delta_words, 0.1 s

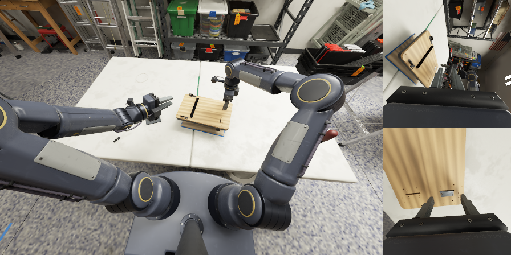R 201 557 511, 6 100 2, 27 -4 96, 66. L -102 440 418, 70 26 67, 19 -97 18, 21. Base. Camera 694, 0 85 52, 100 0 0

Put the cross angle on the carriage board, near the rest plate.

R up 16 away 1 tipaway 0 open 4 L right 0
